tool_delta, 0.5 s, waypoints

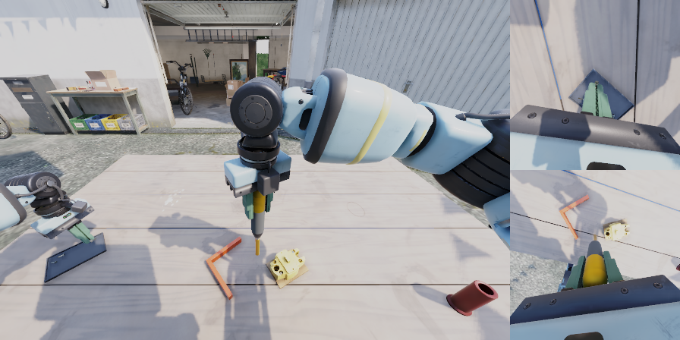R 6 268 252, 0 100 0, 88 0 48, 31. L -539 487 331, 16 98 -6, -33 0 -94, 2. Base. Camera 557, 0 56 83, 100 0 0

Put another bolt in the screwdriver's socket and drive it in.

R505494509500500500470 L631477509503542493499 B500500500
